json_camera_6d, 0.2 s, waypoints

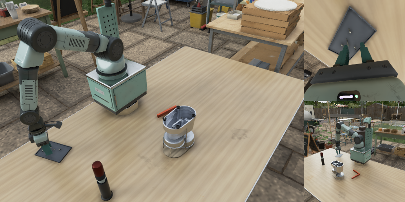R -487 226 1061, 5 79 62, 44 53 -72, 36. Camera 848, -5 -79 -62
{"arm": {"position": [-0.487, 0.226, 1.061], "rotation": [0.896, -0.310, 0.317, 0.440, 0.534, -0.722], "gripper": 0.036}}

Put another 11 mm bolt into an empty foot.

{"arm": {"position": [-0.487, 0.233, 1.066], "rotation": [0.900, -0.305, 0.310, 0.432, 0.537, -0.725], "gripper": 0.013}}
